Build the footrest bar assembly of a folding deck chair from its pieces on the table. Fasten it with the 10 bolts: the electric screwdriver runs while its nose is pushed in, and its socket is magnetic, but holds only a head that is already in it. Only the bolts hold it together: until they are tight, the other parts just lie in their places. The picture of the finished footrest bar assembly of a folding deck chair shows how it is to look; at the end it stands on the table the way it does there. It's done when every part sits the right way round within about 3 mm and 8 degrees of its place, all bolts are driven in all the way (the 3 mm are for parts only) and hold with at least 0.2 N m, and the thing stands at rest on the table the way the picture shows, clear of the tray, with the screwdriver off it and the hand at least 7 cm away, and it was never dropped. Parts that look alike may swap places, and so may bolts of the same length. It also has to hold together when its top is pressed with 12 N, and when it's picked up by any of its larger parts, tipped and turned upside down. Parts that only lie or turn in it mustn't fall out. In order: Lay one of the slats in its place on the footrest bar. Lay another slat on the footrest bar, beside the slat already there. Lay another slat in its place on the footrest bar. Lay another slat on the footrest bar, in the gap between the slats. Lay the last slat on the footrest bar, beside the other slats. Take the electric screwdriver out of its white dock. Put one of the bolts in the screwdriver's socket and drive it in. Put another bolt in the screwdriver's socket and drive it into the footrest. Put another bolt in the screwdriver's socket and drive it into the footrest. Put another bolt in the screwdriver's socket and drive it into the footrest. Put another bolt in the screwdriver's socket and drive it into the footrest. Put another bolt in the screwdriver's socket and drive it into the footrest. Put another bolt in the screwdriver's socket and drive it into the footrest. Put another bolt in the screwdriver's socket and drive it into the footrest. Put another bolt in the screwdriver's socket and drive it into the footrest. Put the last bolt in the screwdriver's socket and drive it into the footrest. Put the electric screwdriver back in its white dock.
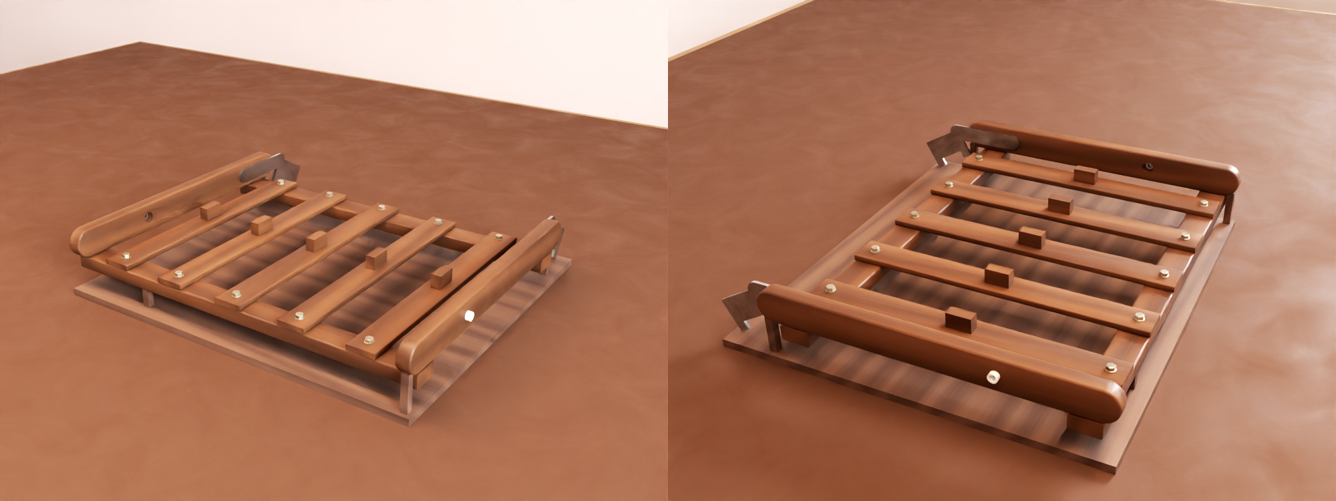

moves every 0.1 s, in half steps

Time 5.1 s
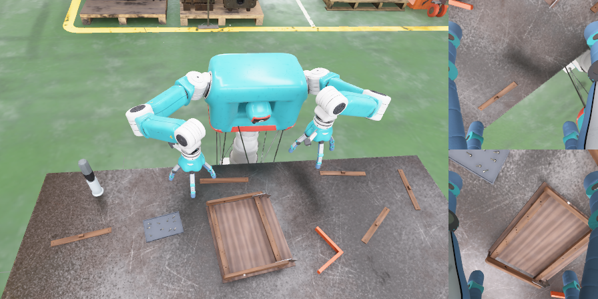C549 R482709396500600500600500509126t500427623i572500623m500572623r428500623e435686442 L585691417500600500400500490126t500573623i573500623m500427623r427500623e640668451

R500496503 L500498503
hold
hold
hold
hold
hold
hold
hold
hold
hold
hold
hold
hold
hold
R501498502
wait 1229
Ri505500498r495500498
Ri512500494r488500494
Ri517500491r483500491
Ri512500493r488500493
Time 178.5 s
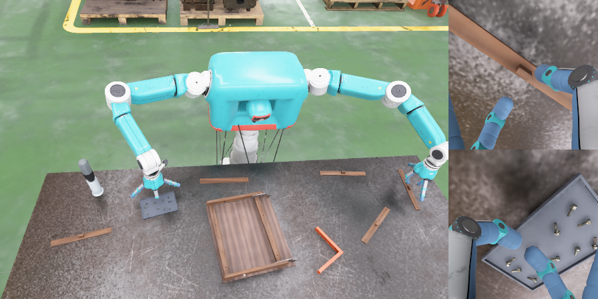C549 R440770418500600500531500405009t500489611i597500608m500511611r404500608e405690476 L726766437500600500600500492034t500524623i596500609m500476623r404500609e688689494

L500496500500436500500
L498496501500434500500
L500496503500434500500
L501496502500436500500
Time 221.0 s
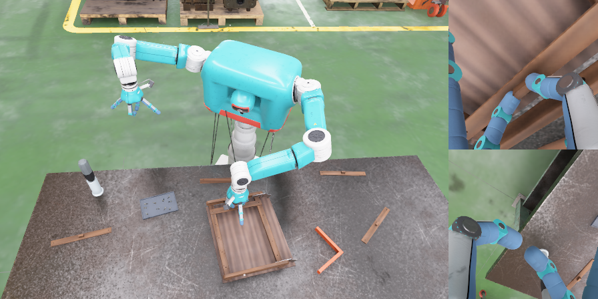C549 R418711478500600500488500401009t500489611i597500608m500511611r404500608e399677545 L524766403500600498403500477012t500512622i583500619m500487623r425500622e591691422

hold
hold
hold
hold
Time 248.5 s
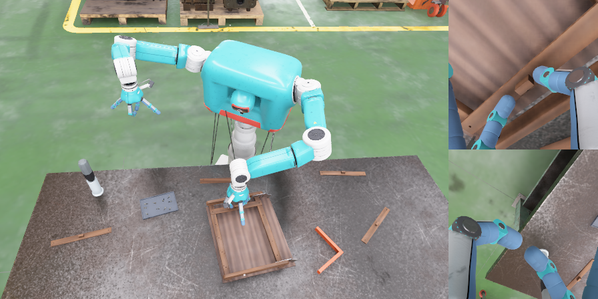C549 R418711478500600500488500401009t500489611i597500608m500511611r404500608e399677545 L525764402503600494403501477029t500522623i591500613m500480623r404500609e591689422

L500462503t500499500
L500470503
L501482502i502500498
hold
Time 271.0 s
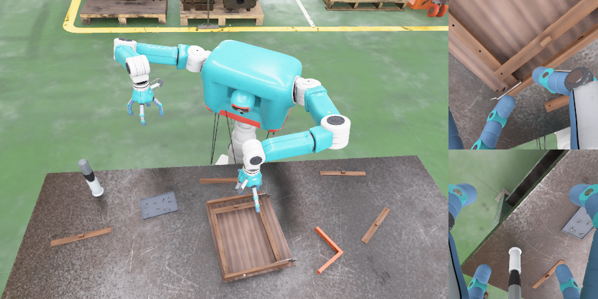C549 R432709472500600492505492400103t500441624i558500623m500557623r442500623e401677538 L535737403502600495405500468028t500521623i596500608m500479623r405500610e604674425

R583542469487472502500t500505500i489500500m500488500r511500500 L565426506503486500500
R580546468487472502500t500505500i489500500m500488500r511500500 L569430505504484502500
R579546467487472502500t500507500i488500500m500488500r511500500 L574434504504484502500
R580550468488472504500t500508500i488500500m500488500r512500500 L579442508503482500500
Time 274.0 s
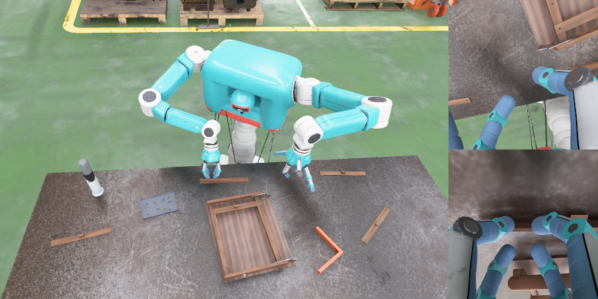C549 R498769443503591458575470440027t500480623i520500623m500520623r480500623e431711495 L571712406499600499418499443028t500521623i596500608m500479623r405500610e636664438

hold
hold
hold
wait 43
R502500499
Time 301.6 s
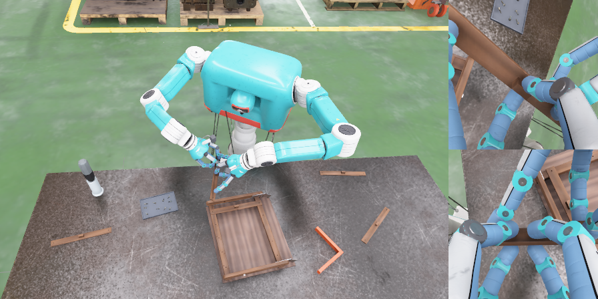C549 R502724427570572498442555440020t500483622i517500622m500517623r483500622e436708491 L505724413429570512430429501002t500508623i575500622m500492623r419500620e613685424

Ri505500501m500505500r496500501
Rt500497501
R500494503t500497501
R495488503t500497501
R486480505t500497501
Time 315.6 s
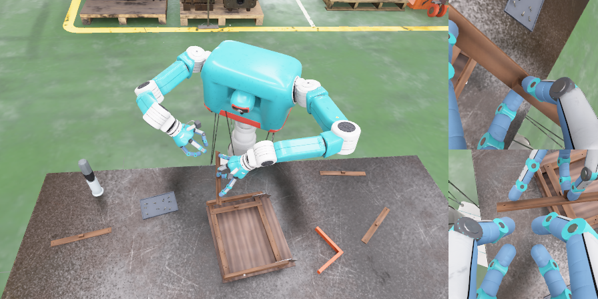C549 R488707429568573498441554440026t500480623i520500623m500520623r480500623e431698492 L507725410436576510424438481002t500507623i575500622m500492623r417500619e612682424

R462462529498498514500 L521504478531456471500
R445466541498498518500 L524508476530452469500
R431472551499498523500 L526512474527448469500
R423478557500496527500 L526518474524446468500
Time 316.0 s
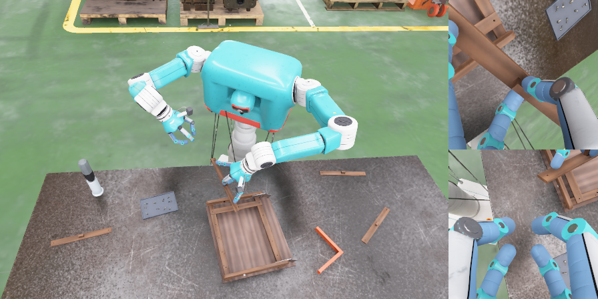C549 R474701438556583498434543439026t500480623i520500623m500520623r480500623e424692498 L513728404451587507428464441002t500507623i575500622m500492623r417500619e608677424

R418482560500496527500e454466549 L524524476523446470500
R416486561500496527500e449456560 L523530474521444471500
R418492565500496527500e452450568 L523536474518442470500e468496500
R420502563502496528500e456458570 L524544476514442471500
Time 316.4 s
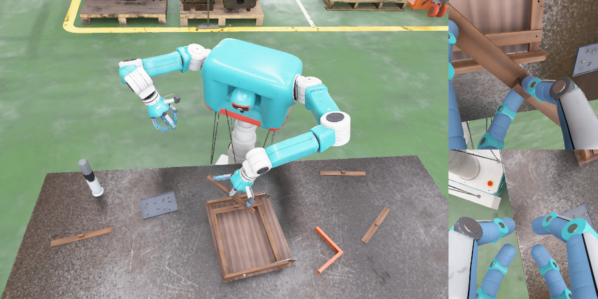C549 R455700451538593499428528436026t500480623i520500623m500520623r480500623e413683510 L519737398469595504455490411002t500507623i575500622m500492623r417500619e602673425

R420502561502496528500e463460570 L524544476512442472500
R422502559500496527500e468464569 L523542477509440474500
R423512557500496527500e474472567 L525554480506440474500
R426520554501496526500 L524558478504444475500
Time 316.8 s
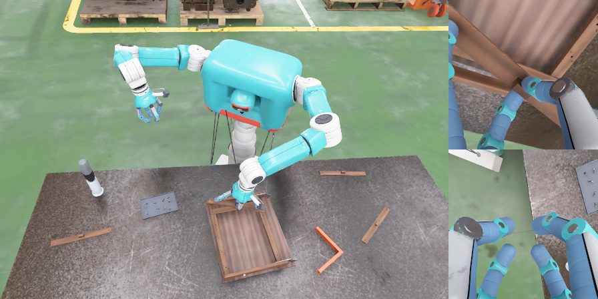C549 R437703463518598499426513434026t500480623i520500623m500520623r480500623e405676526 L525748392488599501498501400002t500507623i575500622m500492623r417500619e594675424

R431526555502498523500 L522560480501450477500
R439526552500498522500 L515552482500462483500
R447526547499496520500 L506546488499474488500
R464522532500498514500 L503538493498486494500
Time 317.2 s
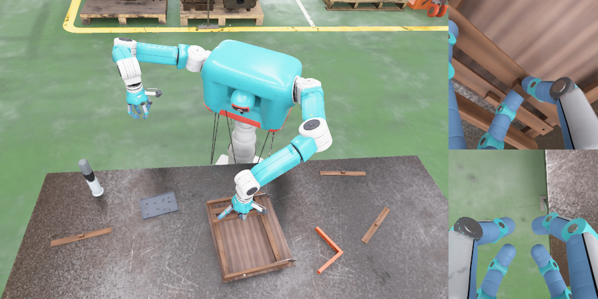C549 R424709474503600499426502433026t500480623i520500623m500520623r480500623e401676538 L528760389499600500524500403002t500507623i575500622m500492623r417500619e587681424

R477514519501500509500 L502528499
R489504508 L501516502
L501512502
hold
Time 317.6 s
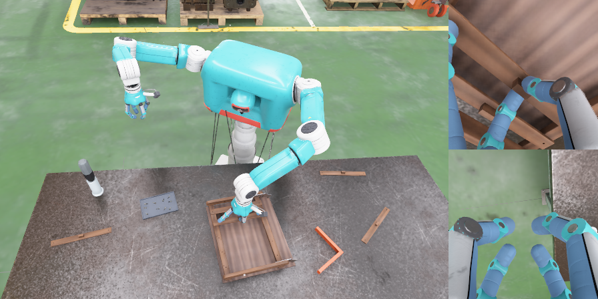C549 R421711475500600500426500433026t500480623i520500623m500520623r480500623e400677541 L528764389500600500524500403002t500507623i575500622m500492623r417500619e586683424

R501498502 L500500500
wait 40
Lt500487492
hold
hold
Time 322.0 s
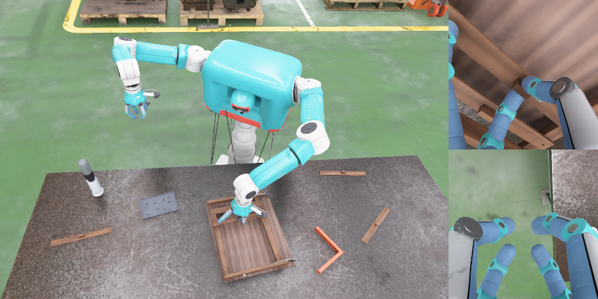C549 R422711475500600500426500433026t500480623i520500623m500520623r480500623e400677541 L528764388499600500524500403002t500508623i575500622m500492623r417500619e586684424

hold
hold
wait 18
L501498502
L501500502502500499500
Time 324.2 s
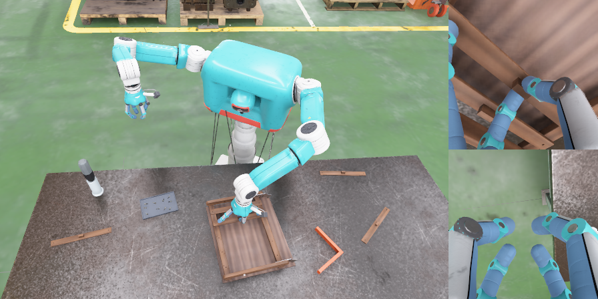C549 R422711475500600500426500433026t500480623i520500623m500520623r480500623e400677541 L528764388499600500524500403002t500508623i575500622m500492623r417500619e586684424

L501502502
L501502502
L501504502
L501504502
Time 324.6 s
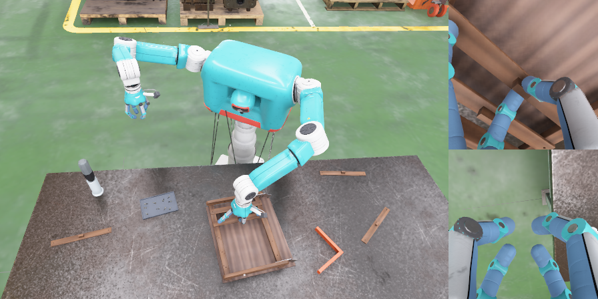C549 R422711475500600500426500433026t500480623i520500623m500520623r480500623e400677541 L528766389500600501524501403002t500508623i575500622m500492623r417500619e585685424

L501502502
L501500502
L501500502
hold
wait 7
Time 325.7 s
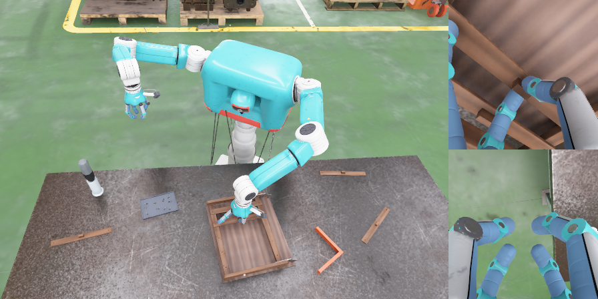C549 R422711475500600500426500433026t500480623i520500623m500520623r480500623e400677541 L528766388500600500524500403002t500508623i575500622m500492623r417500619e585685424

hold
hold
hold
hold
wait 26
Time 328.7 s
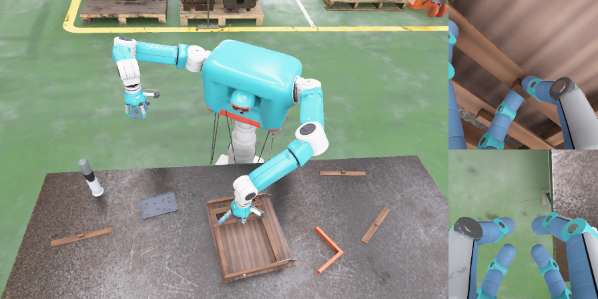C549 R422711475500600500426500433026t500480623i520500623m500520623r480500623e400677541 L528766388500600500524500403002t500508623i575500622m500492623r417500619e585685424

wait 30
Lt500489494m500517490
Lt500495497m500507496r499500500
Lt500501500m500499500
Lt500502500m500498500
Lt500503500m500497500
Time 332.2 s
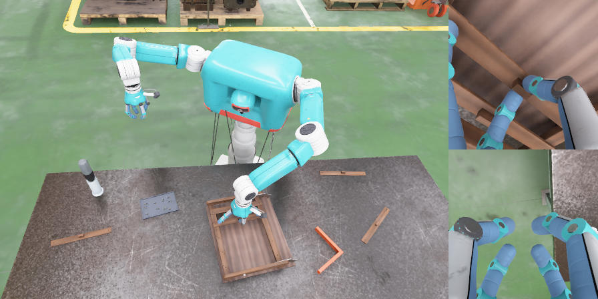C549 R422711475500600500426500433026t500480623i520500623m500520623r480500623e400677541 L528766388500600500524500403005t500509623i575500622m500490623r417500619e585685424

Lt500504500m500496500r501500501
Lt500507500i509500496m500493500r495500497
Lt500507500i512500494m500493500r491500494
Lt500504500i512500493m500492501r491500493
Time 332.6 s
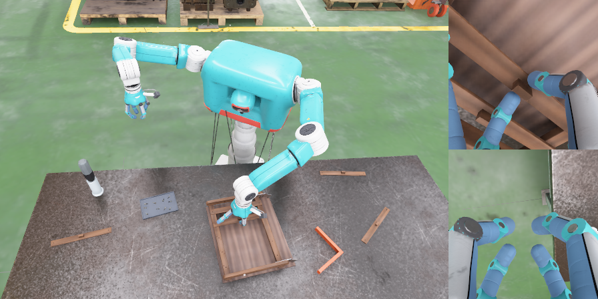C549 R422711475500600500426500433026t500480623i520500623m500520623r480500623e400677541 L528767389500600501524500403018t500516623i584500618m500485622r412500615e585685424

Lt500501500i512500491m500496501r495500496
Li509500493m500500501r497500497
L501490502i508500494r496500497
L500482503
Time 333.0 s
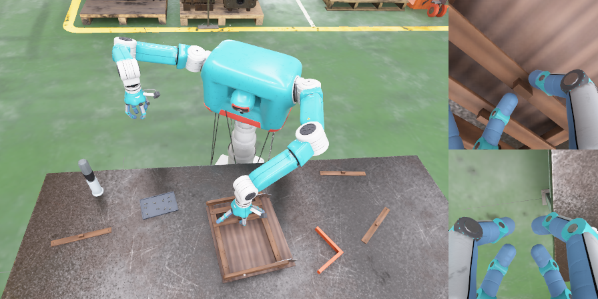C549 R422711475500600500426500433026t500480623i520500623m500520623r480500623e400677541 L528766389500600500524500403020t500516623i595500610m500483624r410500614e585685424

L498470501
L497460502r497500497
L498462504r497500497
L501472504r497500497
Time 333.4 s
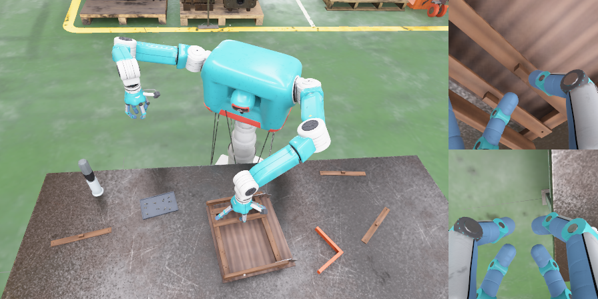C549 R422711475500600500426500433026t500480623i520500623m500520623r480500623e400677541 L527759389500600500524500403019t500516623i596500609m500484623r408500612e586681424

L502484503
L501492502r497500497
hold
hold
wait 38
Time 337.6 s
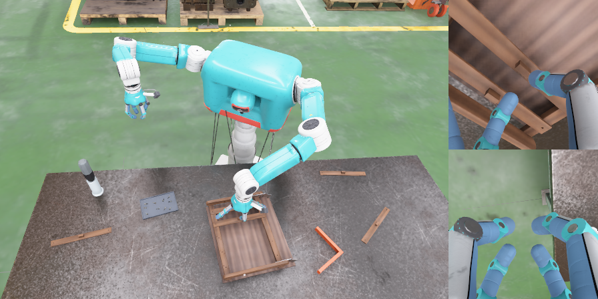C549 R422711475500600500426500433026t500480623i520500623m500520623r480500623e400677541 L527758389500600500524500403019t500516623i596500609m500484623r409500613e586680424

hold
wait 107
L501496502
L501490502
L503482500
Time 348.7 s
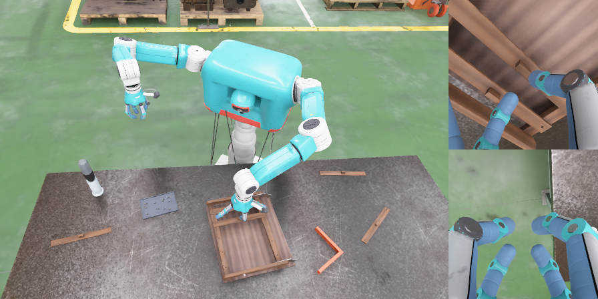C549 R422711475500600500426500433026t500480623i520500623m500520623r480500623e400677541 L527757389500600500524500403019t500516623i596500609m500484623r409500613e586680424

L509472499500498500500
L522466500t500501501m500499500
L543464502500496500500
L564468501500494500500t500501500
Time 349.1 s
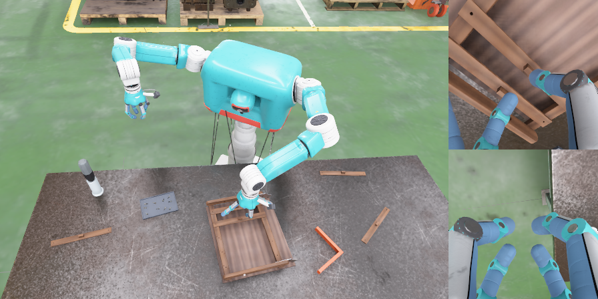C549 R421711475500600500426500433026t500480623i520500623m500520623r480500623e400677541 L534750389500600500527500404021t500517624i596500609m500483623r409500613e592676425

L586478501500490500500e574470504
Re501494502 L596486501500490500500
L600488503500490500500
L600488503500488500500
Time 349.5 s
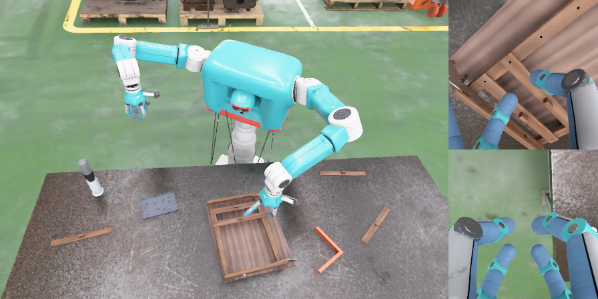C549 R422710475500600500426500433026t500480623i520500623m500520623r480500623e400676542 L555747389500600500534500406021t500517623i596500609m500483624r409500613e610669427

L602492502502488499500
L604494498502490499500
L606498499500490500500
L606500501500488500500
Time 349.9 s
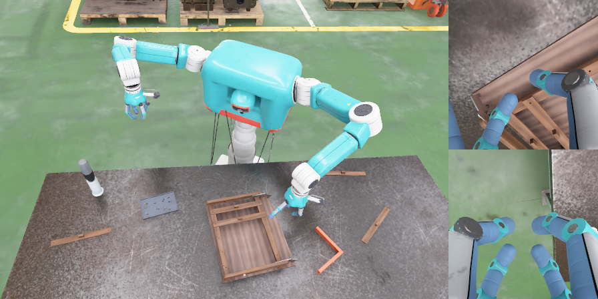C549 R422711475500600500426500433026t500480623i520500623m500520623r480500623e400676542 L578747389500600500542500409021t500517623i596500609m500483624r409500613e628668432

L602502507500488500500
L601504508500490500500
L603506504499490498500
L605506500500488497500
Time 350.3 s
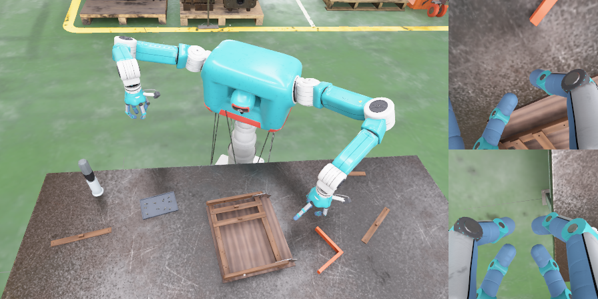C549 R422711475500600500426500433026t500480623i520500623m500520623r480500623e400676542 L600749390500600500549500413021t500517623i596500609m500483624r409500613e644670440

L606508501502488499500
L606510501500490500500
L604512498500490500500
L604514495500488500500
